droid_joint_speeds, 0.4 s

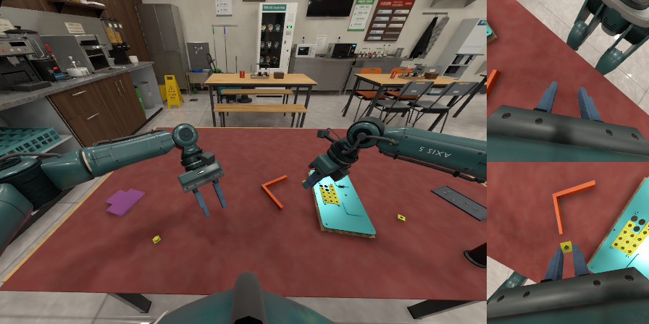R joints 94 57 -96 105 -82 67 16, 480 -198 150, 14 32 -94, 53 -83 -20, 18. L joints 80 37 -84 92 120 -88 -93, 392 87 140, -49 -38 -78, -55 83 -6, 40. Torso joints 336. Base. Camera 116 2 516, 79 2 -61, 2 -100 0

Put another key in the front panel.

[-0.04, -0.17, -0.12, -0.52, -0.22, 0.09, 0.48, 0.90, 0.11, 0.51, -0.14, 0.57, -0.61, -0.07, -0.80, 0.64, -0.022, 0.000, 0.000, 0.000]
